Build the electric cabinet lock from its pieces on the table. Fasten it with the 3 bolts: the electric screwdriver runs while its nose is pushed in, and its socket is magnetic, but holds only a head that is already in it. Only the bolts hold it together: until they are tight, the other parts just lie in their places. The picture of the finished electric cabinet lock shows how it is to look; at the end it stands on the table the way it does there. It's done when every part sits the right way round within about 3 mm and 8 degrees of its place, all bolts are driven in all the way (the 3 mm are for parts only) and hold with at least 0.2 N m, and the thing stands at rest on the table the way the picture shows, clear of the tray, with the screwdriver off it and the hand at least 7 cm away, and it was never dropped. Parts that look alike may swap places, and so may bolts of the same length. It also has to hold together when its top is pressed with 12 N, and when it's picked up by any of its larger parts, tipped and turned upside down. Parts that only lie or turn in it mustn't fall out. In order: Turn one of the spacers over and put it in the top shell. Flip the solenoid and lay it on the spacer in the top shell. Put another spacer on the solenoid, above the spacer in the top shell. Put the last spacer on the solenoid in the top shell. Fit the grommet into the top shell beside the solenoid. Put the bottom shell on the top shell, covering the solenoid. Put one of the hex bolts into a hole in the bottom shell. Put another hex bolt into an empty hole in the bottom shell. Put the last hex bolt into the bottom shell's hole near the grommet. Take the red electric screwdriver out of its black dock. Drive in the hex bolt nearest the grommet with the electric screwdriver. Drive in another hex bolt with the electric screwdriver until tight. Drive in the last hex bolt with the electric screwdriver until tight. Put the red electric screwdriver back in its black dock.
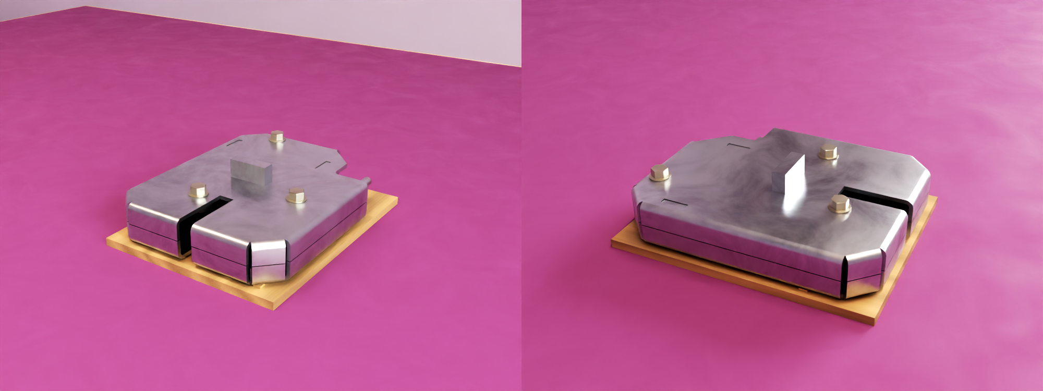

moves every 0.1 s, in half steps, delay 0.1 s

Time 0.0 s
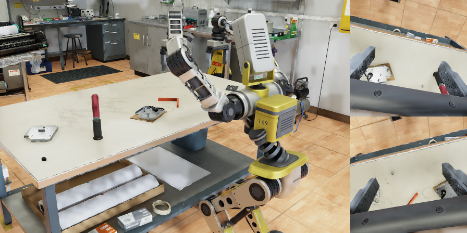C521 R556603692500600500425500433110e613582721 L502594634500600500426500433110e507572571

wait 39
R500492500 L500492500
R500480500e500480500 L500480500e500480500
R500468500e501464503 L500468500e498464499
R500458500e501454503 L500458500e499454497
R500450500e500448500 L500450500e498448499
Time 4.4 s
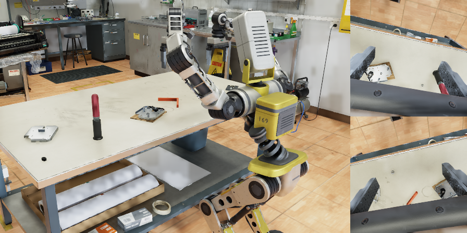C521 R556599692500600500425500433110e613577721 L502590634500600500426500433110e507568571

R500440500e500440500 L500440500e498440499
R500434500e498432504 L500434500e498432499
R500434500e499428506 L500432500e496424495
R500434500e498424512 L500434500e490420493
R500436500e497424519 L500438500e485418490
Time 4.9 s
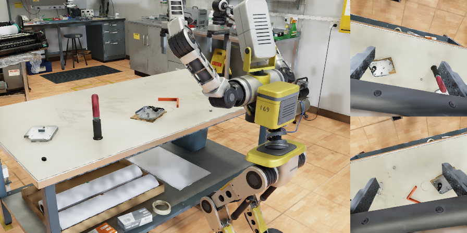C521 R556580692500600500425500433110e614559718 L502571634500600500426500433110e510550572

R500442500e494428524 L500444500e480420487
R500452500e491436529 L500450500e474426486
R500462500e490446531 L500460500e471434487
R500474500e490458531 L500474500e469448486
R500488500e492472528 Le474464486
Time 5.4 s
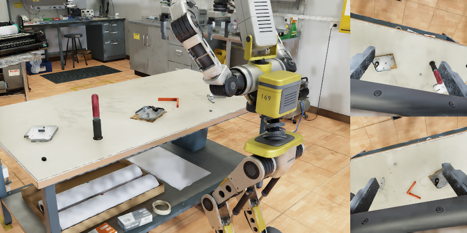C521 R556567692500600500425500433110e614547718 L502558634500600500426500433110e509538572

Re496484520 L499498502e482476488
hold
hold
hold
hold
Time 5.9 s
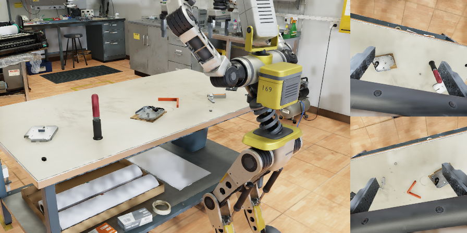C521 R556567692500600500425500433110e614545721 L502558634500600500426500433110e507535571

hold
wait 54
E507503
E528511
E561524
E593537
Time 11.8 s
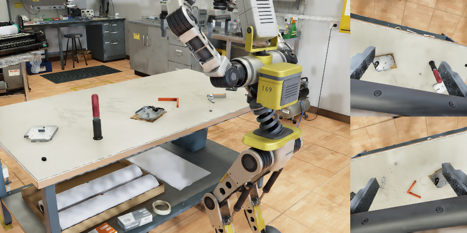C521 R556566692500600500425500433110e613545721 L502557634500600500426500433110e507535571

E616546
E622548
E610543
E582532
hold
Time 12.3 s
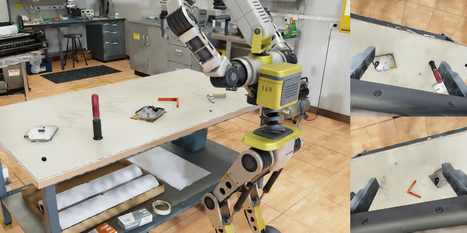C521 R556566692500600500425500433110e613545721 L502557634500600500426500433110e507535571

hold
hold
hold
hold
hold
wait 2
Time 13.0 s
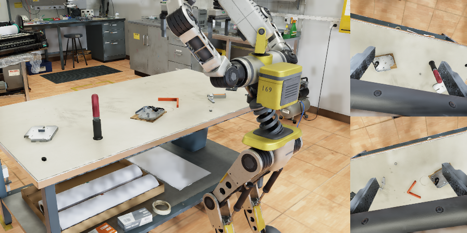C521 R556566692500600500425500433110e613545721 L502557634500600500426500433110e507535571

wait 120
R499504503500502500460
R501522515500512500460e520496504
R500546527500522500460e538492507
R504566537500532500464e542502514
R505580541500538500500
R502586544500540500500
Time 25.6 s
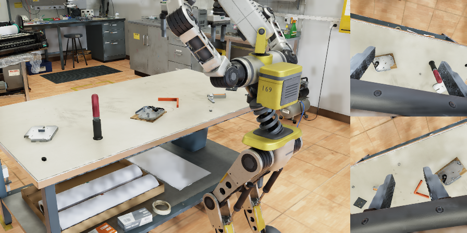C521 R557578698500600501414501449036e621546724 L502557634500600500426500433110e507535571

R500586544500542500500e521530527
R502584544500542500500
R503582543500540500500
R500584544500540500500
R495586544501540502500
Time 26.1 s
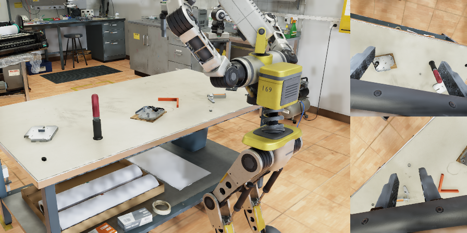C521 R557599709501600500402501482036e625553730 L502557634500600500426500433110e507535571

R495586544501540502500
R500584544500542500500
R505582542500542500500
R507580542500540500500
R503580543500540500500
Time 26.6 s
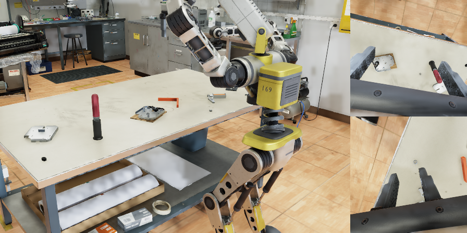C521 R557625722500600500403500524036e628565736 L502557634500600500426500433110e507535571

R500582544500540500500
R498584545502540499500
R498586545502542499500e490532508
R497586543501542502500
R498584539501538502500
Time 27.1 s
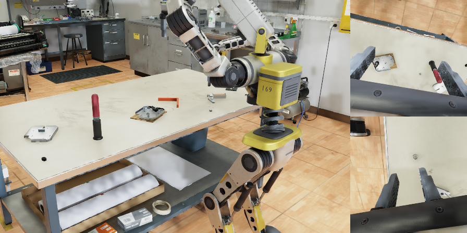C521 R557648734501600500420501560036e626575739 L502557634500600500426500433110e507535571

R500578532500528500500
R500568521500520500500
R503552510
R505536503
R504518501
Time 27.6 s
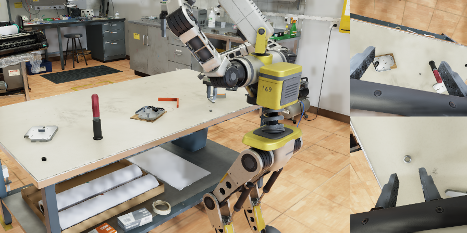C521 R558666740501600500433501574036e624584740 L502557634500600500426500433110e507535571

hold
hold
hold
hold
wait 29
R500506500494500508500
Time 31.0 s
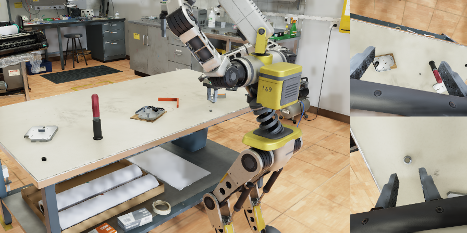C521 R558667740500600500433500574036e624584740 L502557634500600500426500433110e507535571

R500514500483500518500
R499524498472500530500
R499530498466500538500
R499532498464500539500
R497530497467500536500
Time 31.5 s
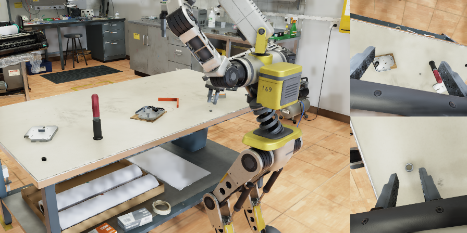C521 R558672740480596482433500574036e635592741 L502557634500600500426500433110e507535571

R494528496479502526500
R491530492e499520498
R491524492
R494516494
R497510497
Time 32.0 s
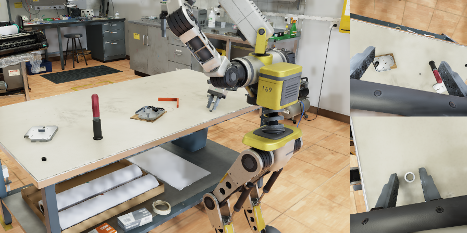C521 R556680738463587467433500574036e639601740 L502557634500600500426500433110e507535571

R497506497500500500464
R499502498
hold
hold
hold
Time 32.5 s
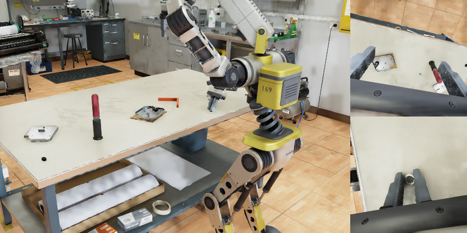C521 R556681738463587467433500574018e639601740 L502557634500600500426500433110e507535571

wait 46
L497502497
L494504494502498499500
L489506491503494497500e501506485
L485508486505492496500
L482510483507492496500e502510474
L479514480507490496500
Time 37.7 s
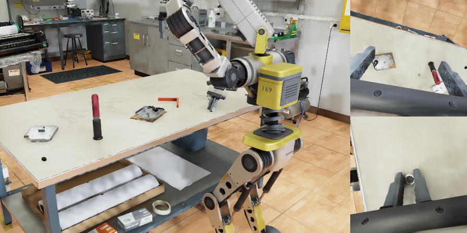C521 R556681738463587467433500574018e639602740 L500559632502600502428503431110e507537568

L475518476508488493500e501516466
L473524475510488491500e502520460
L472528473513488489500e501526458
L472532471513486487500e498534456
L472538473515486487500e497538457
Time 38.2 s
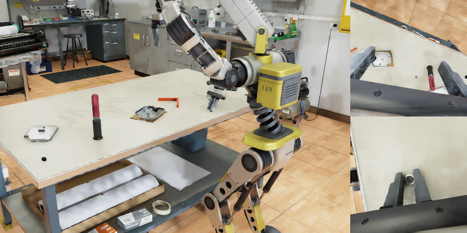C521 R556681738463587467433500574018e639601740 L493564626509599512436515424110e507542558

L475544476516488484500e496542455
L478552478515490482500e495548458
L482558483517492480500e492554463
L487560492518492479500e491558465
L494564500518494477500e488562470
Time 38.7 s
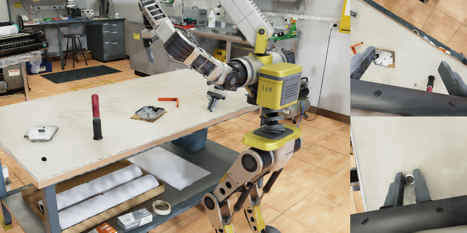C521 R556681738463587467433500574018e639601740 L487577620522593528449536422110e505555546

L501568508518498477500e484566478
L509568520519502475500e482568485
L518566530519504475500
L529566537517506475500
L537562543515510474500e475566508
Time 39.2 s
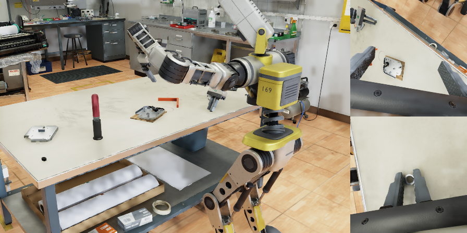C521 R556681738463587467433500574018e639602740 L489597625544578545462562431110e500576541

L543560547510510474500e468572519
L540564546501508477500
L529570543488504483500e465562541
L516574543476498491500e464550550
L509574546471496501500e464538558
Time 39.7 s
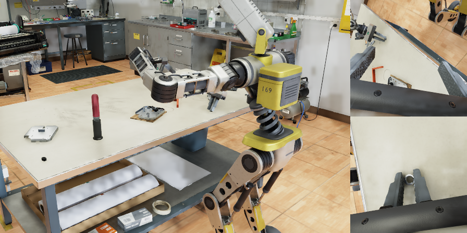C521 R556681738463587467433500574018e639601740 L498613636561566543471570435110e492592547

L505570549469494508500e464532564
L505566549468494512500e465522568
L505558549470494516500e470510569
L505550547473494521500e474502569
L501546542475496525500e478492568
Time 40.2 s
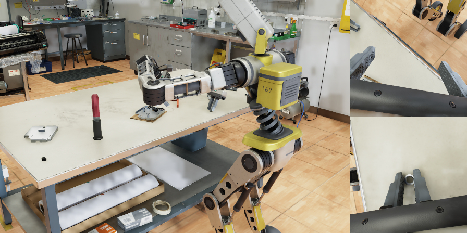C521 R556681738463587467433500574018e639601740 L500633650553582523470543415110e482599569

L496540539477496526500e481486565
L493530536480494530500e484480562
L489524531483494531500e489478556
L488518527487494530500e493476551
L485514524488494529500e495474544
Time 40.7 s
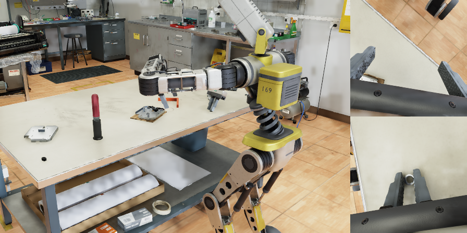C521 R556681738463587467433500574018e639602740 L498642659530595508466519408110e478596583

L483512520490496526500e496476539
L483506518493496523500
L483502514496496520500e500478525
L487500511497498518500
L492502507498498513500
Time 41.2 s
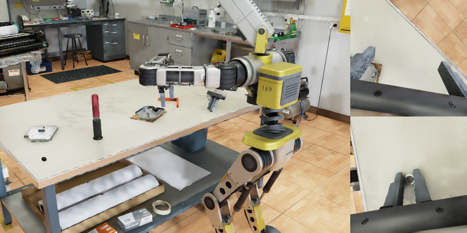C521 R556681738463587467433500574018e638600740 L493644665505600501468502405110e477588594

L496502506499498509500
Le502490506
L498500501
hold
hold
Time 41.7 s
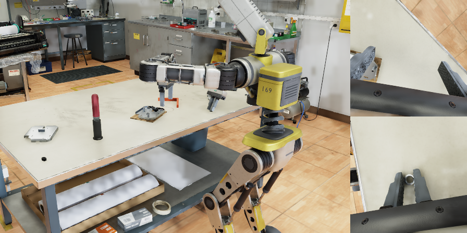C521 R556681738463587467433500574018e639602740 L492644666500600500469500405110e478587596

hold
hold
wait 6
R500492500
R502478499
R500460500
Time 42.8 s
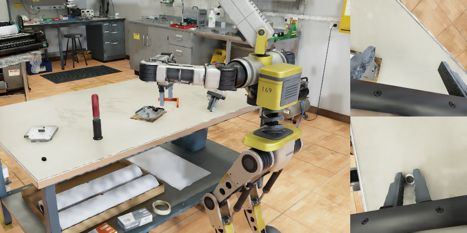C521 R556680738463587467433500574018e640601740 L492645666500600500469500405110e478587596

R500448500
R499442503
R501444502e509470501
R500450500
R500458500
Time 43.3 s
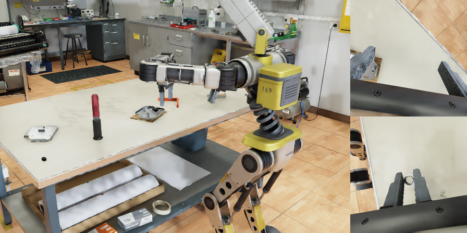C521 R556666738463587467433500574018e643594740 L492644666500600500469500405110e478587596

R500472500
hold
hold
hold
hold
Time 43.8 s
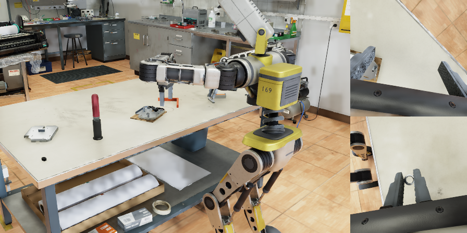C521 R556661738463587467433500574018e643592740 L492644666500600500469500405110e478587596

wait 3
B500500499
R504500501 L501500504500502500500 B500500492
R517500507500504500500 L507500516500504500500 B500500478
R536500513500508500500 L517500532500508500500 B500500463
R550500516500512500500 L524498542498512501500 B500500449
R550500512500512500500 L525498542500512500500 B500500439
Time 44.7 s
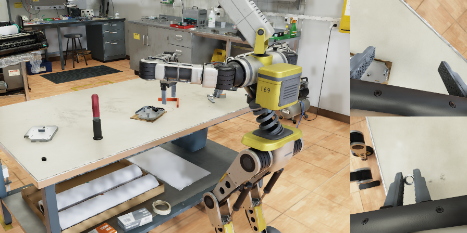C521 R567661742461587471440500580018e654592737 L497645676500600500460500408110e477587607

R545500508498510501500 L524500535500510500500 B500500433
R536500504500508500500 L520500526500508500500 B500500430
R522500501 L513500515 B500500430
B500500435
R492498499500498500500 L494500495 B500500444
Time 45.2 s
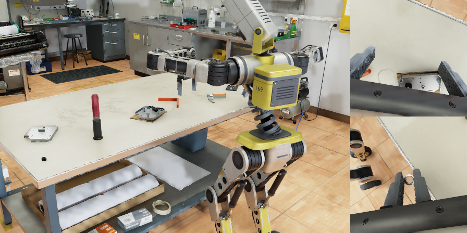C521 R613661746452587487473500596018e696592709 L524644710500600499430499428110e484587654

R477500500500496500500 L483500485500496500500 B500500455
R464500505500492500500 L473500478500492500500 B500500468
R454500507500490500500 L466500475500490500500 B500500484
R446500508500488500500e456496535 L459500473500488500500 B505500496
R450500507500488500500 L462500473500488500500 B517500501
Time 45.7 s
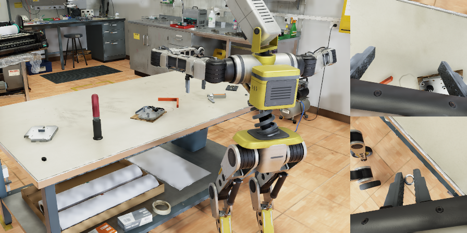C521 R622661745451587490480500598018e700593704 L531644715500600499425499434110e484587660

R465502507500492500500 L473504481500492500500 B533500501
R483506506 L487506493500496500500 B546500500
B552500499
B550500499
L501498499 B542500500
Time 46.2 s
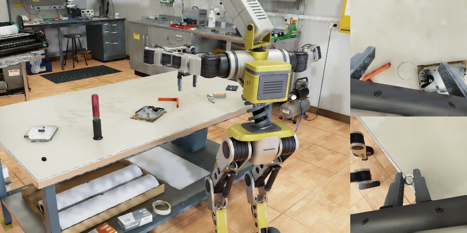C521 R609661764452587487474500596018e688592727 L520645728500600500430500429110e475586672

R499498499 L500498497 B529500500
B513500501
R494496497500498500500 L497498494500498500500 B502500509
R482496498500494500500 L487498484500496500500 B498500524
R459500501501490499500 L471500473500490500500 B498500541
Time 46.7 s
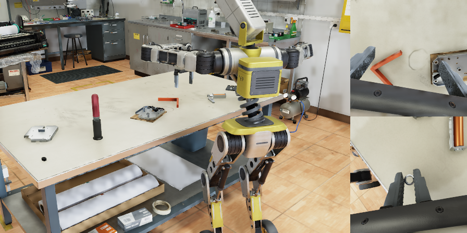C521 R604661777452587486472500596018e683592741 L515644740499600500431499428110e471586683

R443502501501488499500 L460502466500488500500 B500500554
R445500497500488500500 L465500462500488500500 B501500561
R462500497500492500500 L478500472500490500500 B501500561
L491500487500496500500 B500500554
R508498502501502502500 L505500504500502500500 B500500542
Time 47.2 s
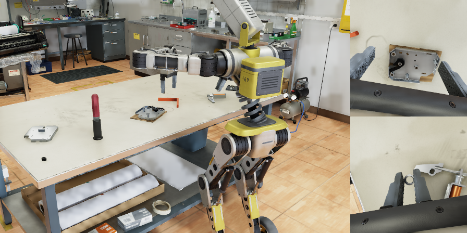C521 R567661774459587473446500584018e652594760 L493644713500600500455500411110e464587647

R531498510501508502500 L517500525500508500500 B500500526
R549500514500512500500 L526500543500512500500
R556502516500512500500 L527498547498512501500
R547500512498510501500 L522498538498510501500
R525500505 L513500520500506500500
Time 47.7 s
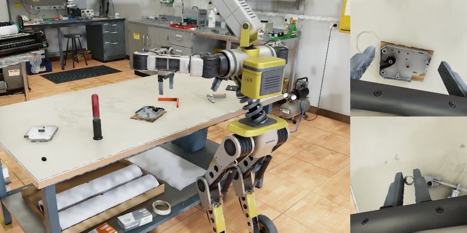C521 R565661774459587473444499583018e652593763 L492644712500600499456499410110e466587645

R509500500 L504502507
R502500499
hold
hold
hold
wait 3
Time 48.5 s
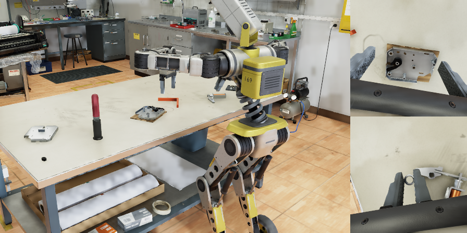C521 R568661775458587473446500584018e655593762 L494645714500600499453499412110e467587648

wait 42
R499498498501500502500 L501500502499500498460
R492488489504494512500 L509496504495496487460
R482476478509488525500 L519492510490490472460
R472462469515482537500 L526486516486484457460
R466450461517478545500 L531480520483482446466
R461446455517476550500 L535476522481480442500
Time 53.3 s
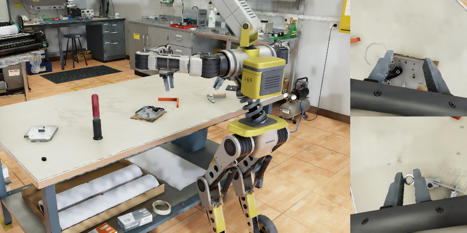C521 R565656770446580475441485579018e660594760 L497643716519598493460502408037e468589651

R458448450518474551500 L535476524481480442500
R457446448518474551500 L533474523481480442500
R458444450518476551500 L533472523480480441500
R460444451518476551500 L531470524480480441500
R465446451520476551500 L527470526481480442500
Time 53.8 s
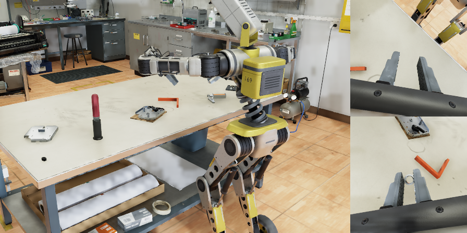C521 R553641757420553471441444558018e666600757 L506636723570570486479501402032e471596659

R468446449520474551500 L527470526481480442500
R469444446520474551500 L527468526480480441500
R469442446518476551500 L527466529480478441500
R472444447518476551500 L524466528481478442500
R476454454516478543500e468546494 L526470527483482446500e511538499
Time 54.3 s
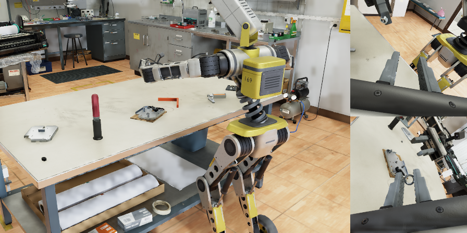C521 R543624741412515455469410532018e662617754 L515626731599515495497487401032e476611663

R480464463513484534500 L528474524485484454500
R488480477509490520500 L536482517490490472500
L546486510
L546490505
L536494504
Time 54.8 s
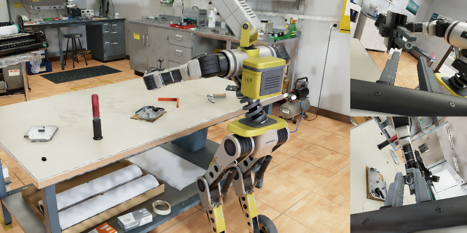C521 R540618734416500447486403521018e658622753 L523620736599487505501478402032e477616662

L519498501
hold
hold
hold
hold
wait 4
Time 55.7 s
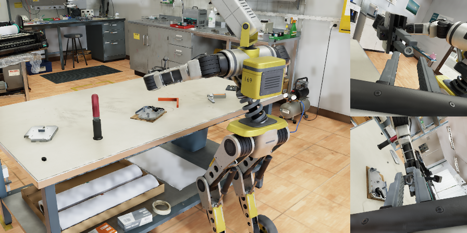C521 R540618735415500447486403521018e658622753 L528620736599487505502478402032e477616662

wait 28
L508498498
L523496497501498502500
L535494497
L541492501500498500500
L540494504
L527496504
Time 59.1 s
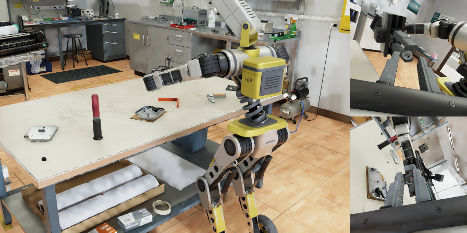C521 R540618735415500447486403521018e658622753 L535618736599488506503478402032e477617661

L514498501
hold
hold
L498502501500500500468
hold
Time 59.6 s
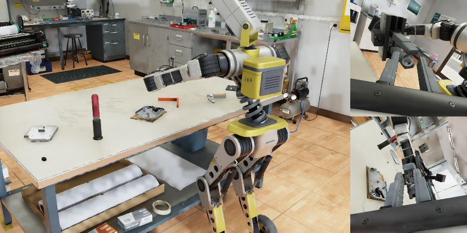C521 R540618735415500447486403521018e658622753 L539618736599487506503478402032e477617662

L500500500
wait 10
R500500500500500500515
R500500500500500500514
hold
hold
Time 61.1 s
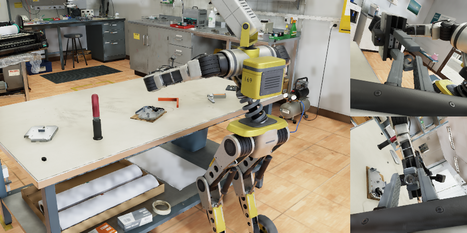C521 R540618735416500447486403521032e658622753 L539618736599487506503478402018e477617662

hold
R515500508
R536500522
R551500532
R553500535e540500481
R539500527
